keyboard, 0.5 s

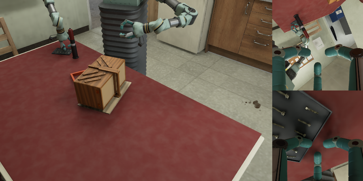R -581 828 1659, 3 98 18, 16 -18 97, 28, tips 0 -22 133, 19 11 132, -19 11 132. L -97 551 1301, -95 24 19, -19 2 -98, 35, tips 0 26 132, 22 -13 132, -22 -13 132. Base. Camera 835, 0 61 79, 100 1 0

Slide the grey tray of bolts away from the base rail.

R> d6 f1 w43 x3
